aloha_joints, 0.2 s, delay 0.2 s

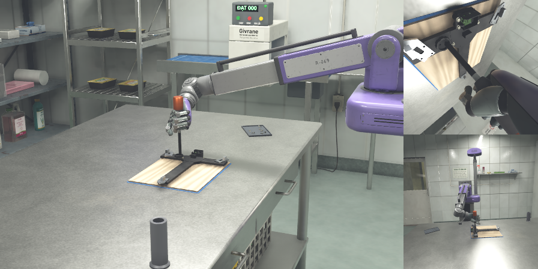R joints 6 74 233 65 -93 147, 751 142 136, 51 84 -17, -81 41 -42, 0, tips 36 65 101, 19 32 74, 6 29 74, -8 25 70, -21 27 69. Torso joints 684. Base. Camera -70 1789 652, 37 -89 -28, -92 -38 -1
[0.097, 1.296, 0.233, 1.135, -1.619, 2.562, 0.00, 0.036, 0.065, 0.101, 0.019, 0.032, 0.074, 0.006, 0.029, 0.074, -0.008, 0.025, 0.070, -0.021, 0.027, 0.069, 0.684, 0.000, 0.000, 0.000]

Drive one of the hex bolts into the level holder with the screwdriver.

[0.097, 1.292, 0.233, 1.141, -1.618, 2.553, 0.00, 0.034, 0.068, 0.100, 0.020, 0.031, 0.068, 0.005, 0.029, 0.072, -0.008, 0.028, 0.054, -0.018, 0.028, 0.049, 0.684, 0.000, 0.000, 0.000]
